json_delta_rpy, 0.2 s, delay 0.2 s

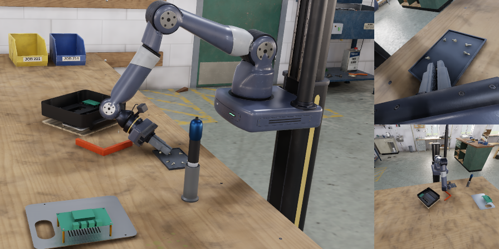R 420 122 18, -67 57 -47, 64 76 0, 6. Base. Camera 1008 1575 664, -39 -86 -33, -92 38 8

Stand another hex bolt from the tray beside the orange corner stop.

{"arm": {"position": {"x": -0.2, "y": -0.1, "z": 1.6}, "grip": 0.03}}
